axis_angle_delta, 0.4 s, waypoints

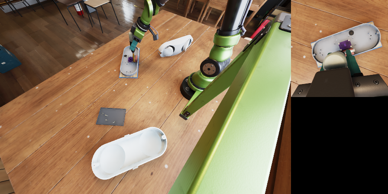R 442 68 147, 41 24 -88, 50 -87 0, 34. Camera 21 451 527, 30 -36 -88, -77 -64 0

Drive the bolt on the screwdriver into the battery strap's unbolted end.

position: 0.0 0.0 -0.3; rotation: -0.14 0.98 -0.14 0.5; gripper: 0.0
